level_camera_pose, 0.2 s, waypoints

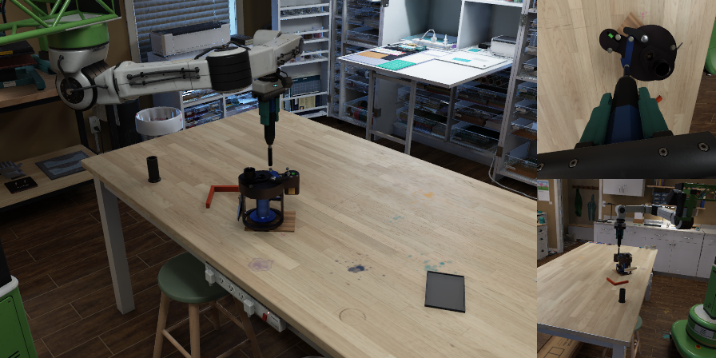R -10 568 1558, 0 100 0, -67 0 -74, 32. Base. Camera 896, -1 44 90, 100 2 0
R497642639500600500433500426032 B500500500

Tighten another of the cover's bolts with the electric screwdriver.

R498643639500600500433500426000
